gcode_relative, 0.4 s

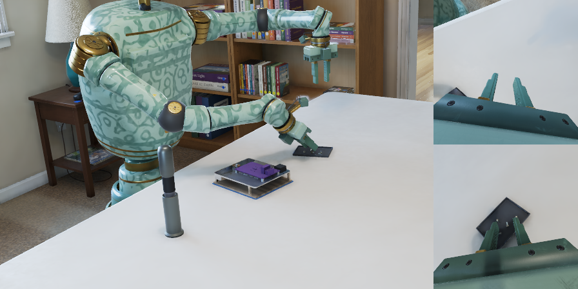R 578 174 793, 24 65 -72, 94 -34 0, 32. L 459 475 922, 0 0 -100, 50 87 0, 34. Base. Camera 1507 -1424 1476, -59 73 -34, 79 61 -8

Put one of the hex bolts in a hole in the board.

T1 G91 G1 X0.5 Y0.2 Z0.4 A0.2 B0.4 C-0.5 S13.0
T2 G91 G1 X-0.2 Y0.7 Z0.4
